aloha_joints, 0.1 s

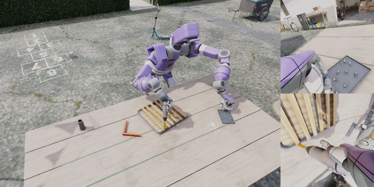R joints 69 54 -5 97 67 -71 -114, 637 -401 190, 89 -30 -33, 8 84 -53, 0, tips 70 93 79, 21 44 90, 5 40 77, -13 44 51. L joints 130 26 -117 81 54 -63 123, 691 135 30, 22 -21 -95, -71 -70 0, 5, tips 18 -33 107, 18 -61 108, 7 -44 74, -10 -40 66. Torso joints 302. Base. Camera 1320 -912 1063, -70 31 -64, 42 91 -1
[2.269, 0.454, -2.049, 1.420, 0.947, -1.091, 2.149, 0.05, 0.018, -0.033, 0.107, 0.018, -0.061, 0.108, 0.007, -0.044, 0.074, -0.010, -0.040, 0.066, 1.196, 0.946, -0.079, 1.702, 1.178, -1.236, -1.985, 0.00, 0.070, 0.093, 0.079, 0.021, 0.044, 0.090, 0.005, 0.040, 0.077, -0.013, 0.044, 0.051, 0.302, 0.000, 0.000, 0.000]

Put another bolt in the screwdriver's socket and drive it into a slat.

[2.269, 0.454, -2.050, 1.421, 0.946, -1.091, 2.149, 0.05, 0.018, -0.033, 0.107, 0.018, -0.061, 0.108, 0.007, -0.044, 0.074, -0.010, -0.041, 0.065, 1.157, 0.962, -0.053, 1.754, 1.168, -1.209, -1.975, 0.00, 0.065, 0.095, 0.081, 0.021, 0.042, 0.084, 0.005, 0.041, 0.070, -0.013, 0.046, 0.048, 0.302, 0.000, 0.000, 0.000]
